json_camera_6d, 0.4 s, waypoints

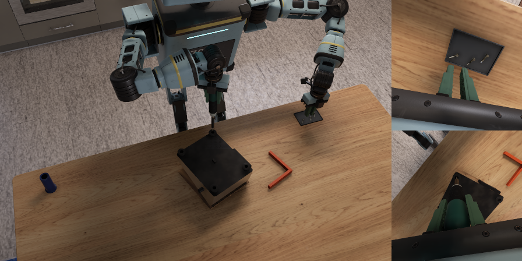R 66 -118 1617, 2 62 79, 98 16 -15, 33. L 513 -79 1921, -8 64 76, 92 -25 30, 14. Base. Camera 2300, -2 -62 -79
{"right": {"position": [0.066, -0.118, 1.617], "rotation": [0.218, -0.771, 0.598, 0.976, 0.157, -0.153], "gripper": 0.033}, "left": {"position": [0.513, -0.079, 1.921], "rotation": [-0.380, -0.725, 0.574, 0.922, -0.245, 0.301], "gripper": 0.014}, "base": [0.000, 0.000, 0.000]}

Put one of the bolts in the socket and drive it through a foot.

{"right": {"position": [0.066, -0.119, 1.616], "rotation": [0.218, -0.771, 0.598, 0.976, 0.156, -0.153], "gripper": 0.000}, "left": {"position": [0.535, -0.083, 1.934], "rotation": [-0.280, -0.749, 0.601, 0.960, -0.235, 0.154], "gripper": 0.014}, "base": [0.000, 0.000, 0.000]}
